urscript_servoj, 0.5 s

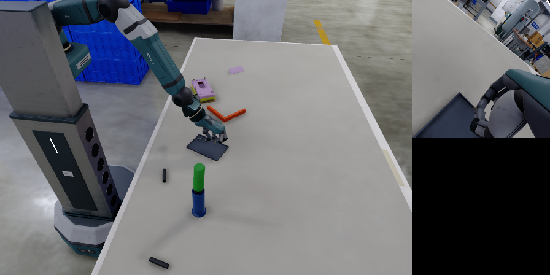R joints 104 68 80 -9 4, -88 -660 804, 2 -8 -100, -30 -95 7, 0, tips 18 38 106, 19 51 108, 6 45 63. Torso joints 710. Base. Camera -902 -732 1551, 74 10 -66, 14 -99 0
servoj([1.8180, 1.1939, 1.3894, -0.1552, 0.0683])
rq_move(255)
set_thumb([0.018, 0.038, 0.106])
set_index([0.019, 0.051, 0.108])
set_middle([0.006, 0.045, 0.063])
set_torso([0.710])
set_base([0.000, 0.000, 0.0000])

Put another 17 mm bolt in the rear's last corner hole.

servoj([1.7812, 1.1477, 1.4045, 0.1069, 0.3888])
set_thumb([0.018, 0.041, 0.105])
set_index([0.019, 0.048, 0.106])
set_middle([0.006, 0.045, 0.066])
set_base([0.000, 0.000, 0.0001])
